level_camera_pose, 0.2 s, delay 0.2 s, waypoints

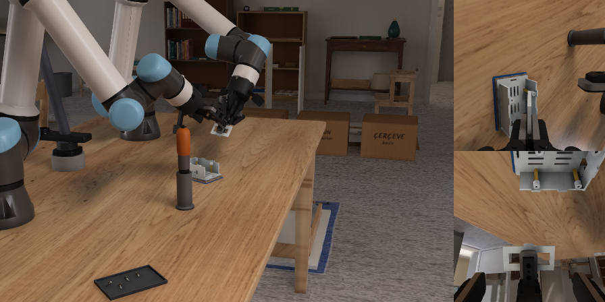R -47 353 1597, 50 62 61, -77 -1 64, 83. L -11 378 1638, -39 79 -48, -51 -61 -60, 2. Camera 524, 0 27 96, 100 0 0
R488588649550562561423499564083 L497595660461579452449439440002

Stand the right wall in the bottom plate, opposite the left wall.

R483579636549562561423499563083 L497595659462581454443441443000
